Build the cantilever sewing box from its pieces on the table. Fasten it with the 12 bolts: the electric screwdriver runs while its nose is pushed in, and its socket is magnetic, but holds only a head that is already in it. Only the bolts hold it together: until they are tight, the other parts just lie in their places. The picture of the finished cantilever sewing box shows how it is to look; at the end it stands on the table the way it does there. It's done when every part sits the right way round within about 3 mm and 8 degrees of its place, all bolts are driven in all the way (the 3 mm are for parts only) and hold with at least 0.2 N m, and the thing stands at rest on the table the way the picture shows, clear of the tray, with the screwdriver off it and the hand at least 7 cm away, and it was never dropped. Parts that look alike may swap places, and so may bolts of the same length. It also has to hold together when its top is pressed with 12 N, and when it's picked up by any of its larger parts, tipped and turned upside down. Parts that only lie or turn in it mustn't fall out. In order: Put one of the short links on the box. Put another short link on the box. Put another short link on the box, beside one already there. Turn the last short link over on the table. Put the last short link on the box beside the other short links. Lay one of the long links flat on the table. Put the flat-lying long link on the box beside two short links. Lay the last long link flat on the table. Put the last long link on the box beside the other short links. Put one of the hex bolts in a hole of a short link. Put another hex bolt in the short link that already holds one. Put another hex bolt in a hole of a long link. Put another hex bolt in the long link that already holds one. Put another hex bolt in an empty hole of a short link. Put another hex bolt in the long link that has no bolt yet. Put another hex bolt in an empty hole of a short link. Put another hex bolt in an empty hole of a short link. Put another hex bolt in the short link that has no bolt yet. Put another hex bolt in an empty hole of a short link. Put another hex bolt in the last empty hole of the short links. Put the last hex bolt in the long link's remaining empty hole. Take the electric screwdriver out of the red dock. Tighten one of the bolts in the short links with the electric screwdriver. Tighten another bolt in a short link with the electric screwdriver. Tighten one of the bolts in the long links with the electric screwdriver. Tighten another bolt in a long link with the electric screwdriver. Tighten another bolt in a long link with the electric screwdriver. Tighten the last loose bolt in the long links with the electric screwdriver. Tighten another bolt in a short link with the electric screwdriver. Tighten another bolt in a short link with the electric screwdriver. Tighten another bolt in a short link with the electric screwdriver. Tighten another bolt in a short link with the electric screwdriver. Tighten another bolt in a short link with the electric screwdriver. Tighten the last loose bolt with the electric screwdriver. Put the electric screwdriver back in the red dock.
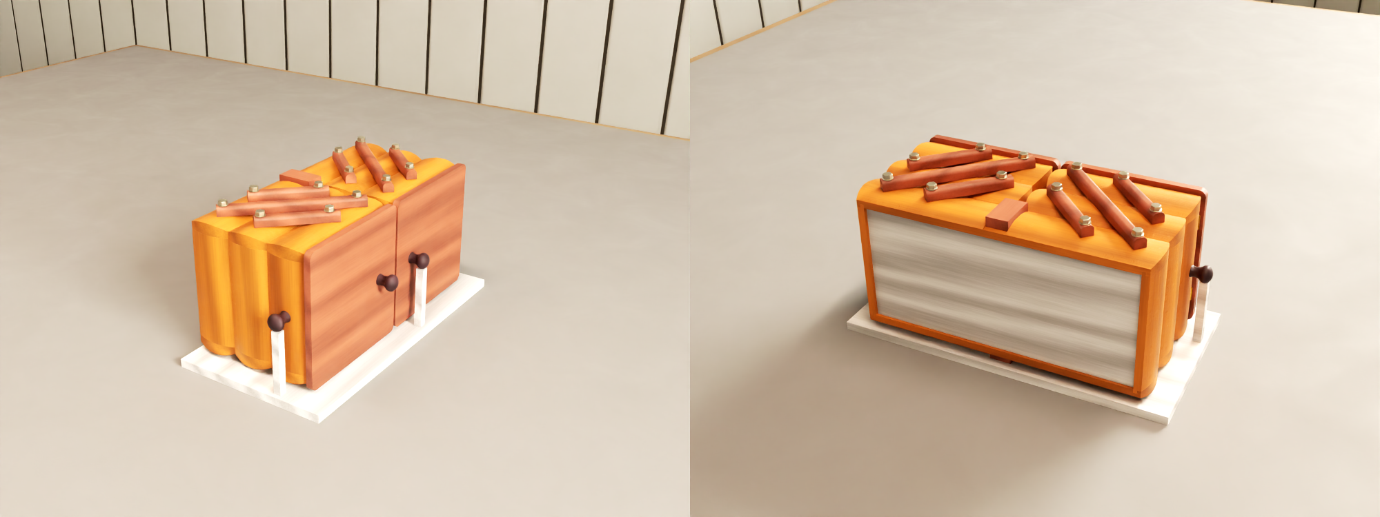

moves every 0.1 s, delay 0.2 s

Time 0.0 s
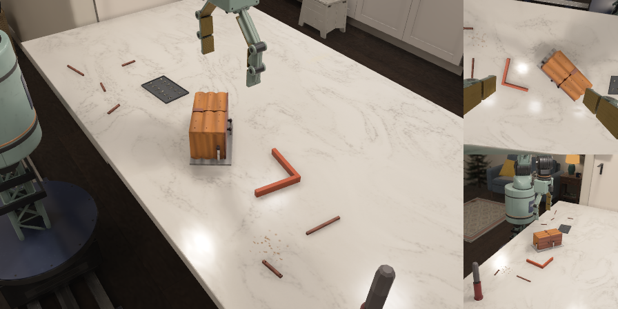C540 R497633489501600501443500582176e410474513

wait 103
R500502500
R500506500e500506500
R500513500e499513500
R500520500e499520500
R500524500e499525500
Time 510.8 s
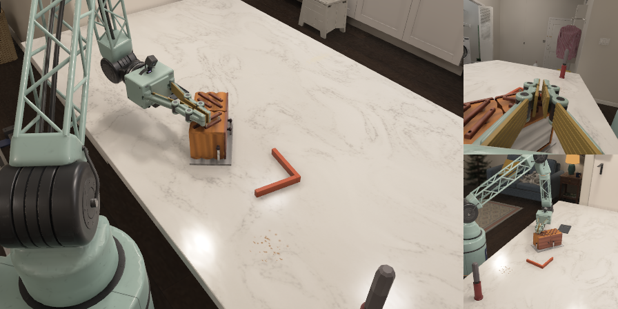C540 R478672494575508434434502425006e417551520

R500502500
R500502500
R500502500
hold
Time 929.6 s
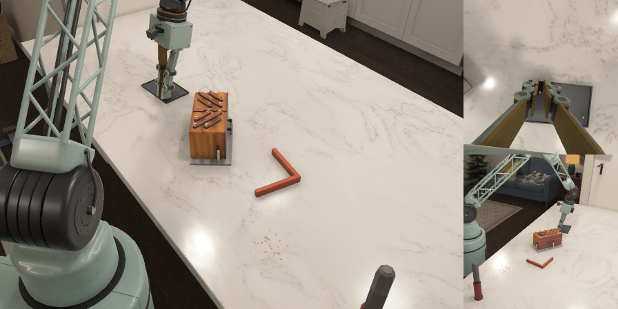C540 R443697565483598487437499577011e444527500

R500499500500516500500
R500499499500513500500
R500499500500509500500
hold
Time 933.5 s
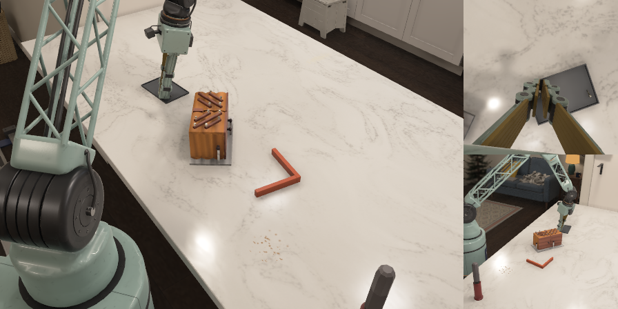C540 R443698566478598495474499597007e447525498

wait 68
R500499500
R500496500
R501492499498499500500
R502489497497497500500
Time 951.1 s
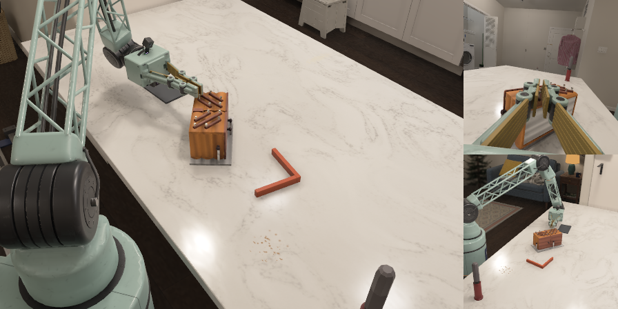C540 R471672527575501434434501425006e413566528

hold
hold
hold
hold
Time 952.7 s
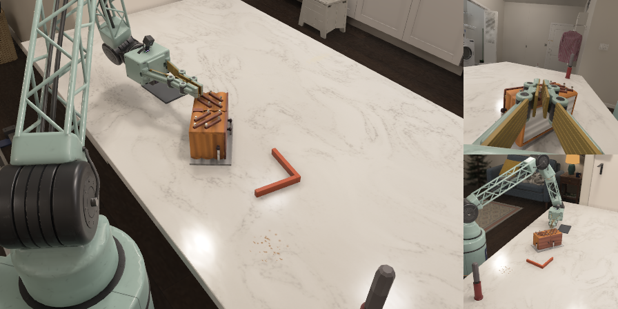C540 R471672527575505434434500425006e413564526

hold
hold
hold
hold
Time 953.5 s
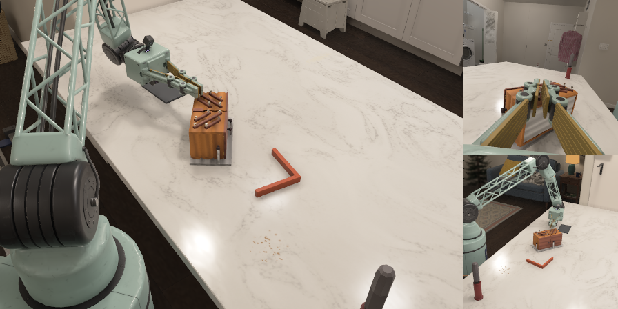C540 R471672527575505434434500425006e413564526

hold
hold
hold
R500501500
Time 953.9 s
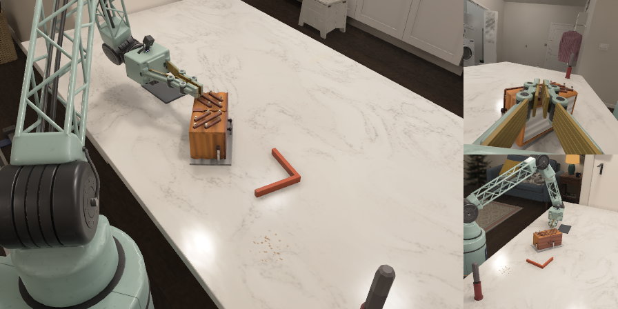C540 R471672527575505434434500425006e413564526

R500502500
R500503500
hold
R500502500
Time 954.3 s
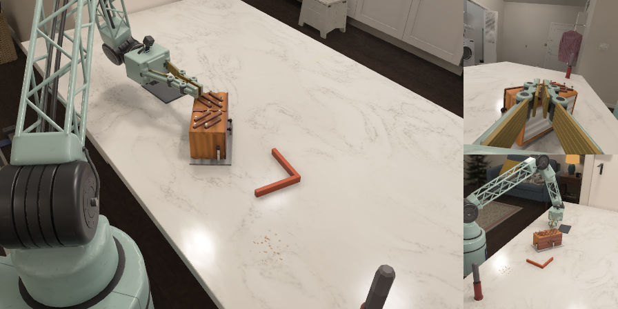C540 R471673527575505434434500425006e413565527

hold
hold
R500501500
hold
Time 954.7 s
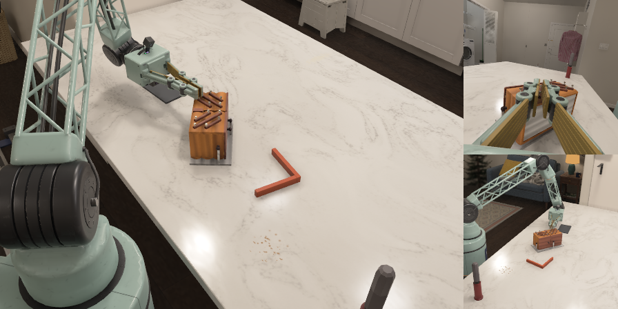C540 R471673527575505434434500425006e413565527

hold
hold
hold
hold
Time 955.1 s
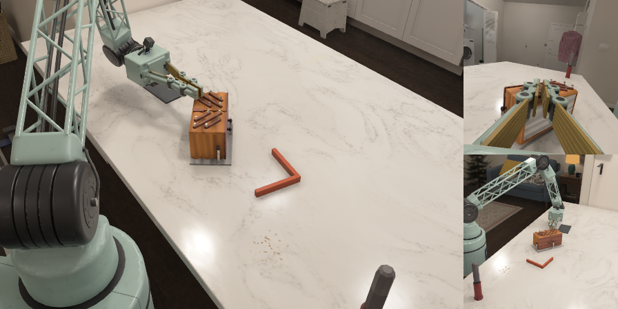C540 R471673527575505434434500425006e413565527

hold
hold
hold
hold
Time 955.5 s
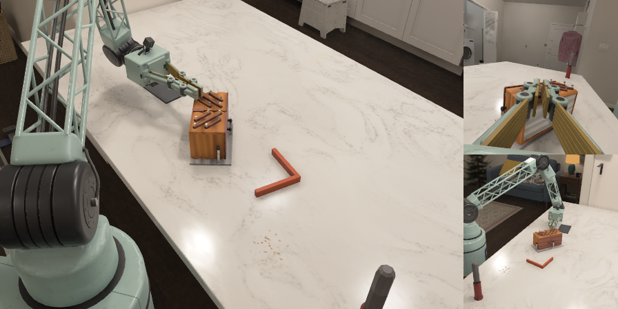C540 R471673527575505434434500425006e413565527

hold
hold
hold
hold
hold
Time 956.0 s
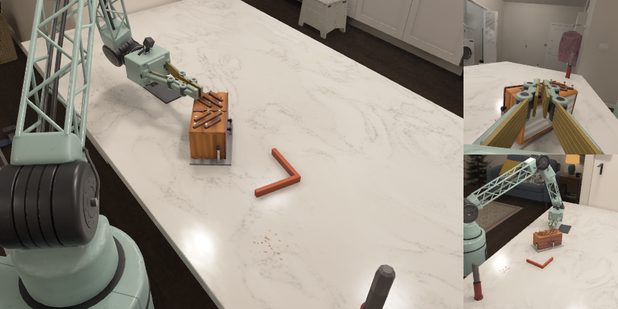C540 R471673527575505434434500425006e413565527

hold
hold
hold
hold
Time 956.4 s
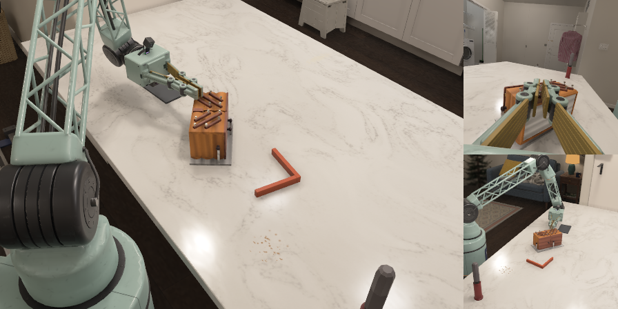C540 R471673527575505434434500425006e413565527

hold
hold
hold
R500500501500500500508
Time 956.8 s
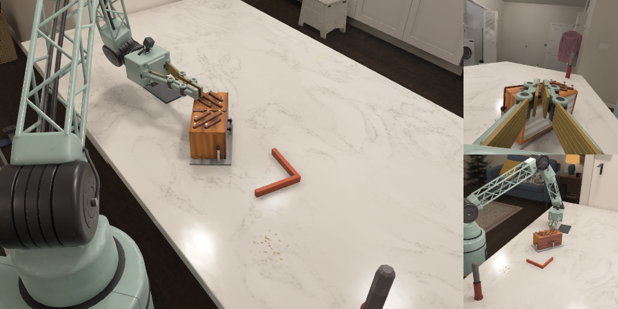C540 R471673527575505434434500425006e413565527

hold
hold
hold
hold
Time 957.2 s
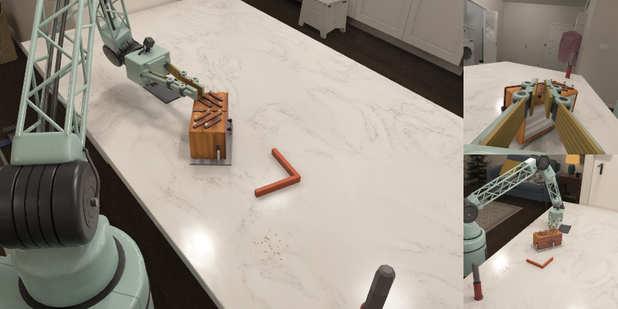C540 R471673527575505434434500425014e413565527

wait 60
R500499500
R500497500
R500495500
R500494500
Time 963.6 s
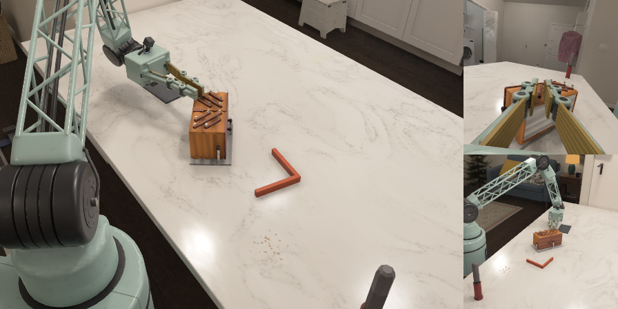C540 R471673527575505434434500425014e413565527

R498494503500498502500
R496495506500496504500
R493497511500493507500
R492501517499491510503
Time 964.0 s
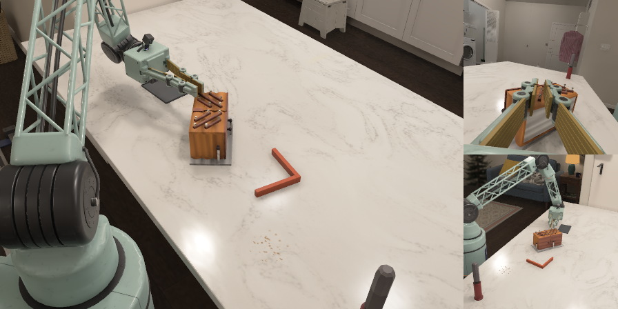C540 R470670528577507436436498423014e411562525

R489504523499488514500
R488507528500485517500
R485509530500483519495
R484511532500481520494
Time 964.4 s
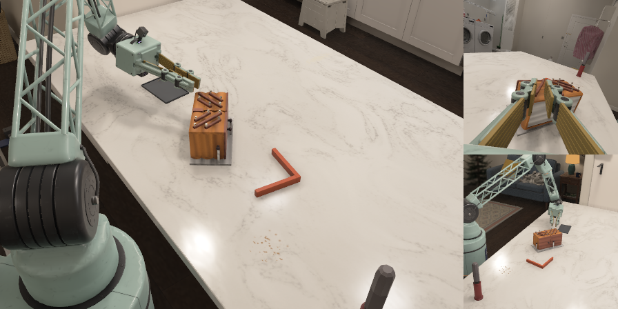C540 R466672537584520449451486414017e405554520

R483512532500481521500
R484512533501481522504
R484512534501481522500
R483512533501481523490
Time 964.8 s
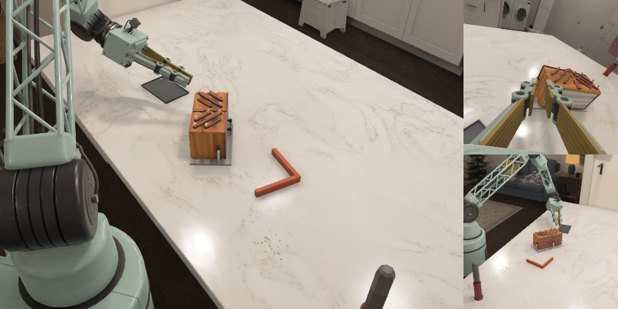C540 R459676549586540468476476406017e400545514

R483512533501481523500
R484511533501481523500
R483511533500481523506
R483512532500482523500
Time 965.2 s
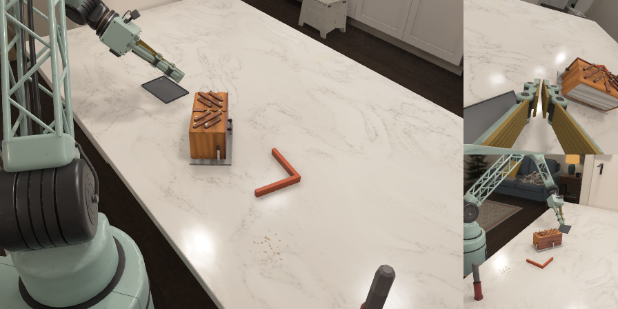C540 R451681565574566491513472405005e402531503

R483512533501482523500
R484511532501481523500
R484510532501481523500
R486510530501483522500
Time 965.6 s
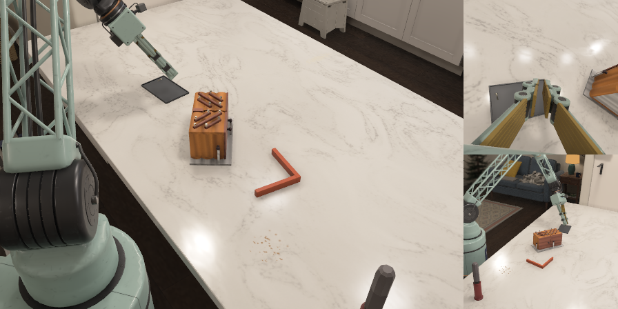C540 R444686578552585506544478413011e410524498

R487511527501485520500
R488511524501486518500
R491511521501488515500
R494510515501492511500
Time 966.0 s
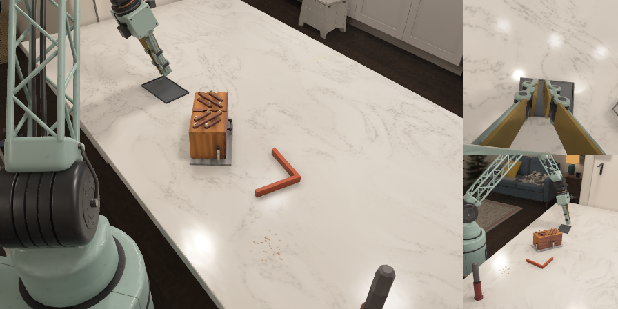C540 R438690590527595514566492426011e419524498

R496507510501495508500
R497504504501497505500
R500503501
R500502500
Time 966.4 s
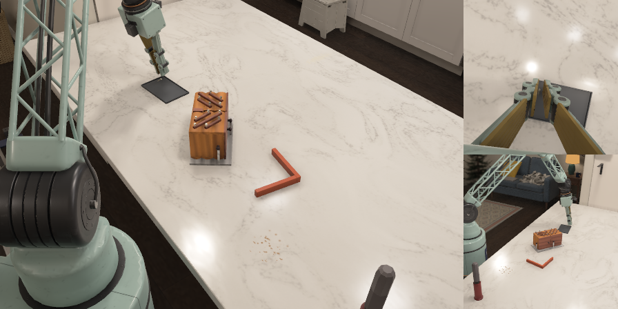C540 R436693595516598516573499432011e424526500

R500500500501500501500
hold
hold
R500501500
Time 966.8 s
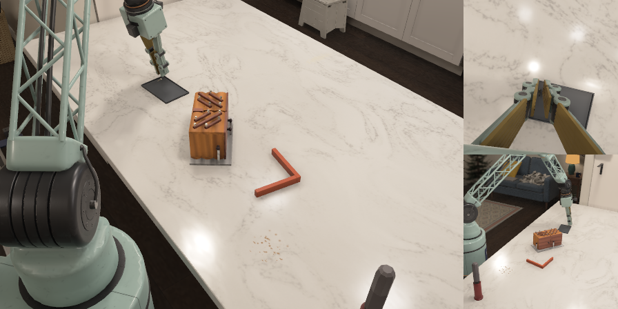C540 R436693595515598517573501432011e424525500

hold
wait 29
R500502500
R500504500500499500500
R500506501
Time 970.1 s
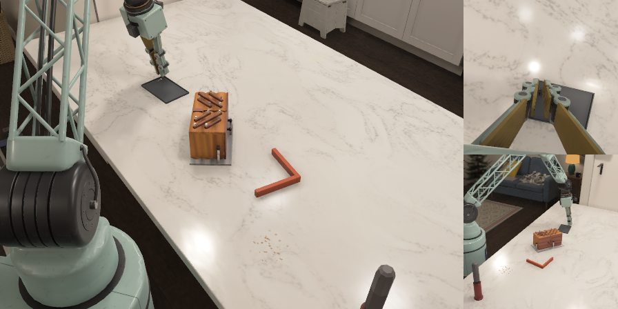C540 R436694595514598517573501432011e424525500

R500506501500499500500
R500506501500499500500
R500504500
R501503499
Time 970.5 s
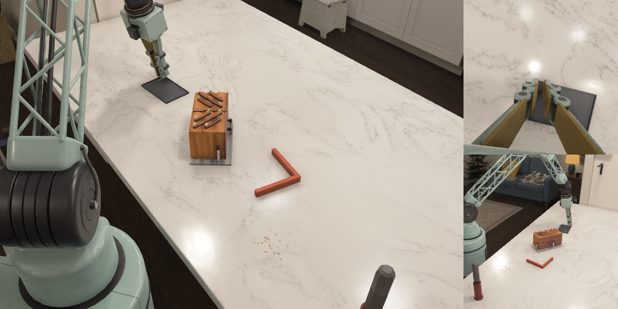C540 R436696595514598517574501433011e425527502

hold
R502501498
R503500498
R503499497
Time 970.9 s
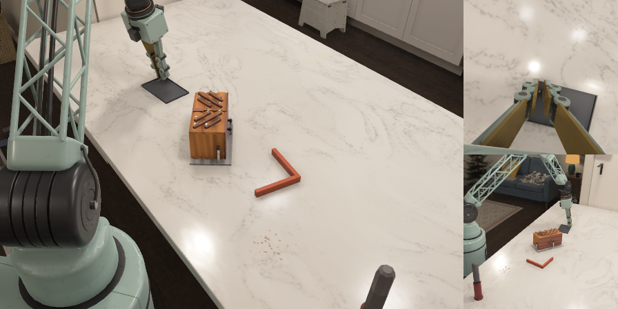C540 R436697595514598517574501433011e425527502

R503500497
R502500498
R502500499
R501500499500501500500
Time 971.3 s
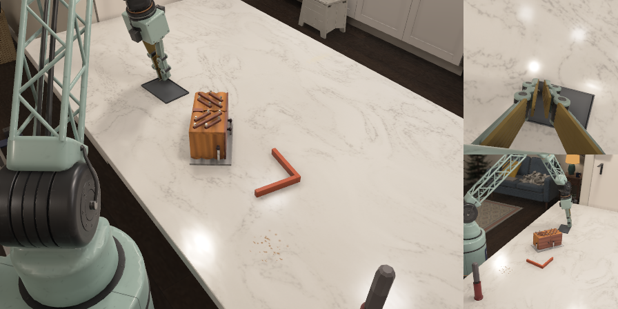C540 R438697593514598517574501433011e426527501

R501500499500504500500
R501500499500509500500
R500499500500513500500
R500499500500515500500
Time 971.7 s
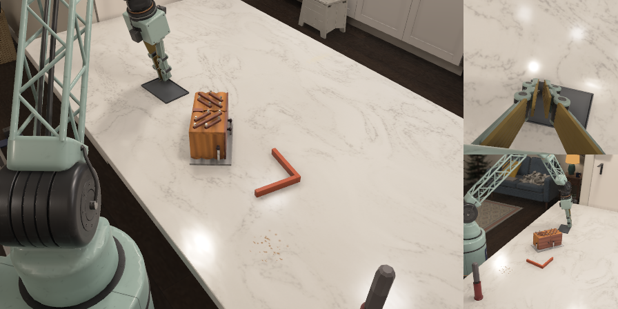C540 R438697593515598516570501429011e426527501

R500500500500515499500
R500500500500511499500
R499500500499507500500
hold
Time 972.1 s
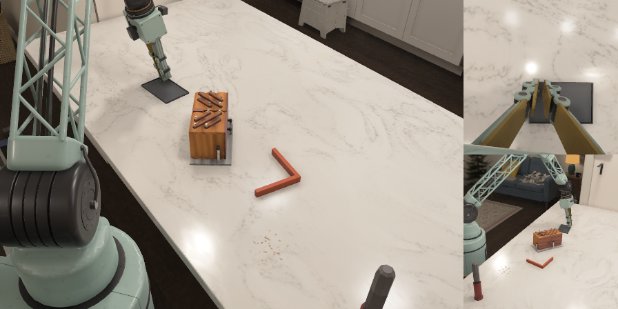C540 R438697593518598513555501417011e424528502

R500500500500501500500
hold
hold
hold
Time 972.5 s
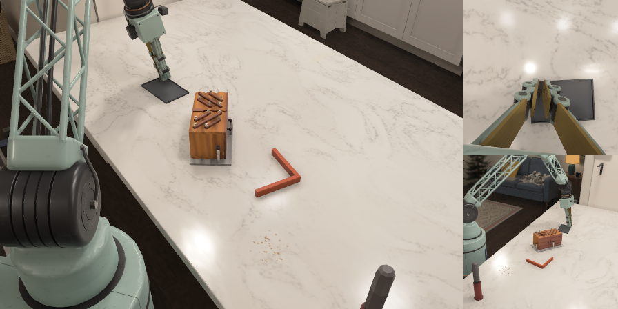C540 R438697593518598512552501414011e424528503

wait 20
R500501500500499500500
R500501500500498500500
R500502500500497500500
R499502501500497500500
R499503501500497500500
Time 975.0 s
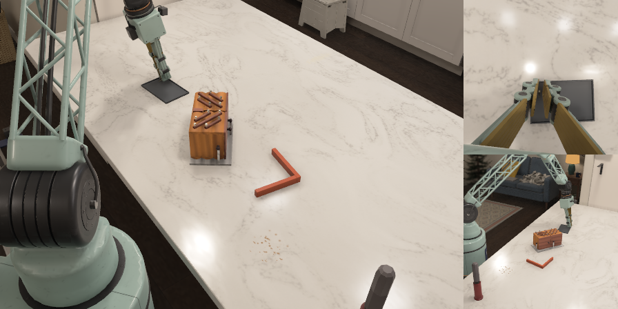C540 R438697593518598512554501416011e424528503

hold
R500502500
hold
hold
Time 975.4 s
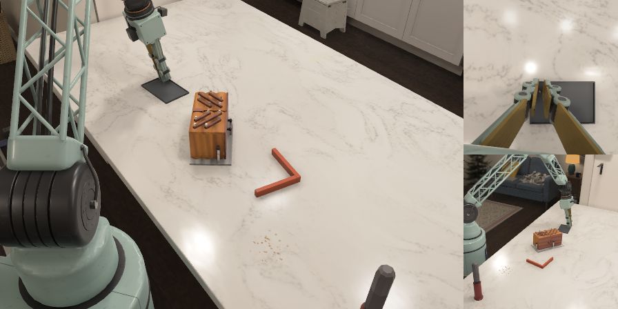C540 R438698593518598513556501417011e424529503

R500501500
R500501500500500500495
hold
hold
hold
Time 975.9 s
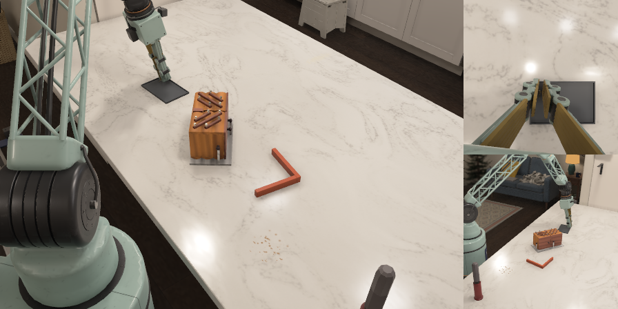C540 R438698593518598513556500417006e424529503

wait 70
R500500500
R500498500
R501494498500501499500
R502490496500502497500
R504488492500504494500
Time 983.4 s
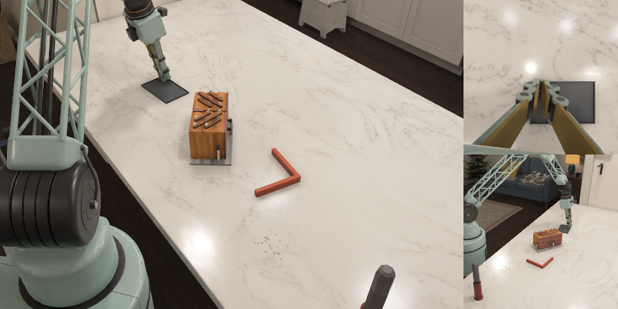C540 R438698593518598513556500417006e424529503

R507487488499507491500
R510485482499510487500
R513484477498513483500
R515485473498515480500
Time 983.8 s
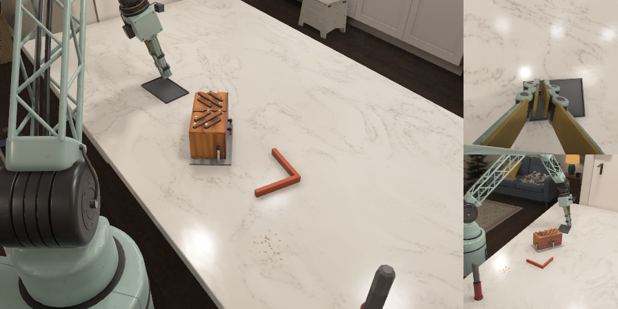C540 R441692588530595510547494412006e419525500

R517486471498516477500
R518485470498517475500
R517485470497518475500
R517485469497518475500
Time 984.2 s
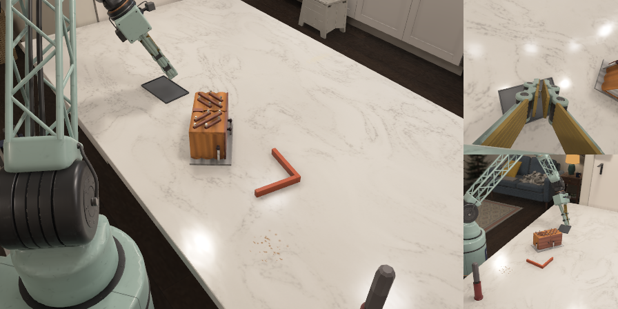C540 R446686577552585501527485405006e413525500

R517486469497518475500
R517486469497518475500
R517487469496518475500
R517486469496518475500
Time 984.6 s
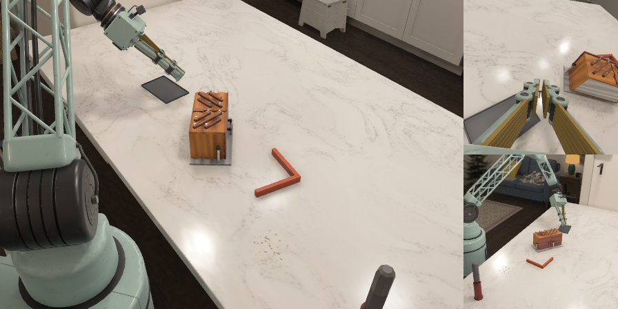C540 R455680563576562481492479403006e403535507

R517486469497518475500
R517485469497518475500
R517486468497518475500
R515488471496517477500
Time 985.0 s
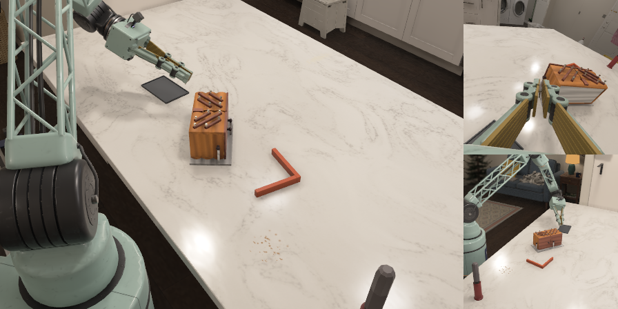C540 R462674550584535459462484409006e403548516

R513490473496516479500
R512494477497514482500
R510497481497511485500
R506500487498508489500
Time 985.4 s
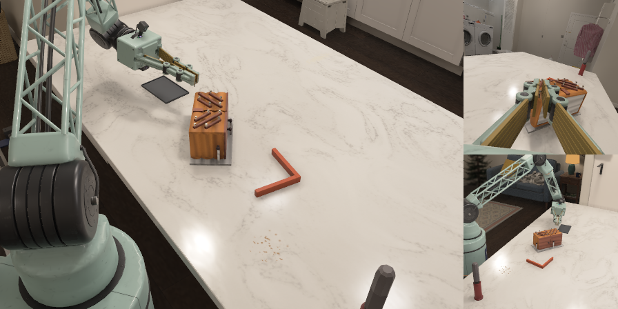C540 R468670539580512441441496420006e409561525

R504502492498505493500
R502503496
R501503499499501498500
R500502500
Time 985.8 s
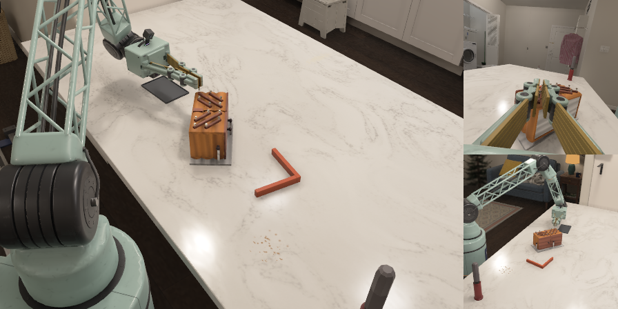C540 R470670535575503434434501425006e412567528

R500501500
hold
hold
hold
hold
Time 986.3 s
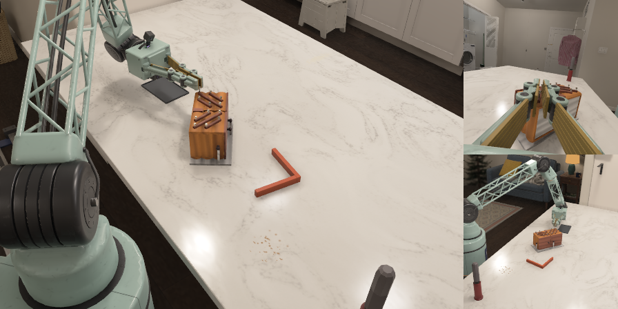C540 R470671535575501434434501425006e413569529

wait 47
R500501500
hold
R500502500
R500502500
R500502500
R500502500
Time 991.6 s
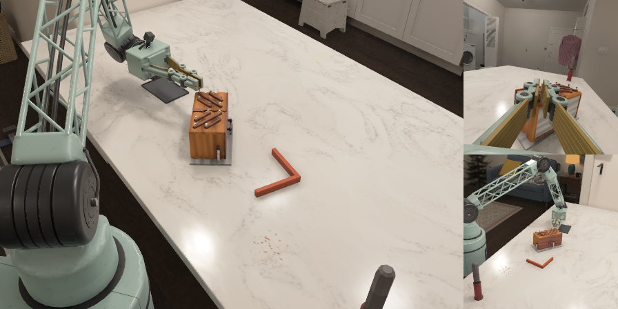C540 R470671535575501434434501425006e413569529

hold
R500501500
hold
hold
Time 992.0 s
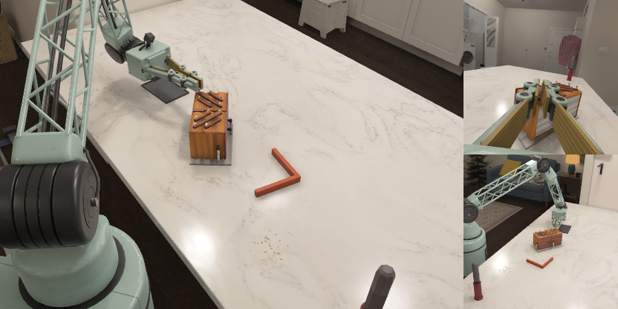C540 R470672535575501434434501425006e413570529

hold
hold
hold
hold
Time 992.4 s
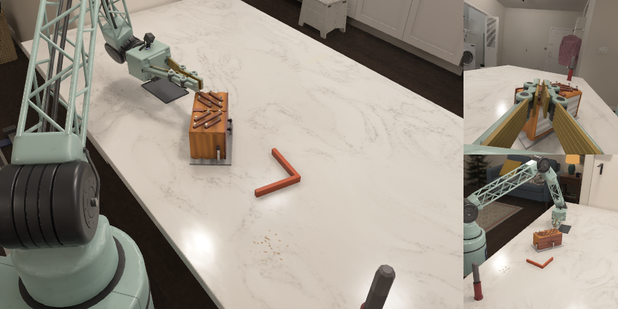C540 R470672535575501434434501425006e413570529

hold
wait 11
R501500500
hold
hold
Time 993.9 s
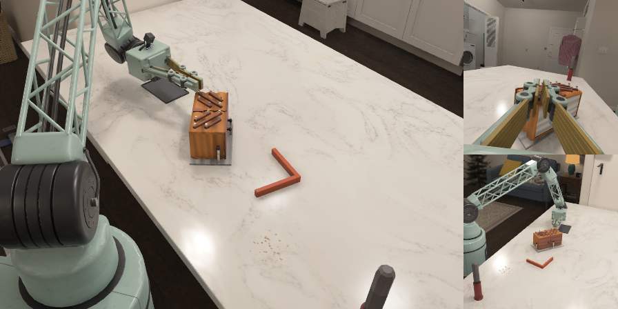C540 R470672535575501434434501425006e413570529

hold
hold
hold
hold
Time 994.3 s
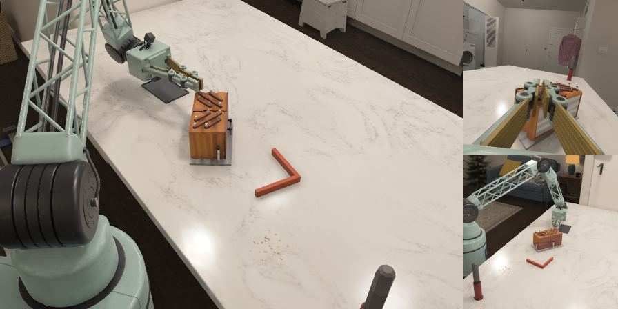C540 R471672535575501434434501425006e413570529

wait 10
R500501500
R500502500
R500502500
R500502500
hold
R500502500
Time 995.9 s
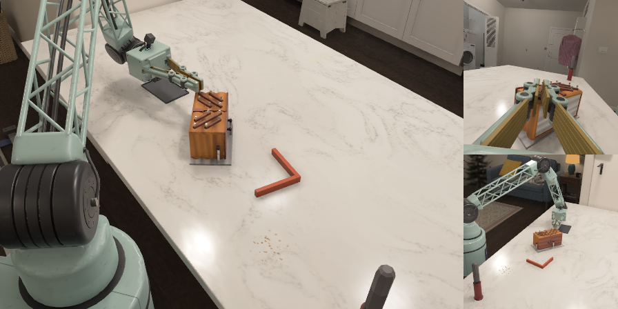C540 R471673535575501434434501425006e413571530

hold
R500502500
hold
hold
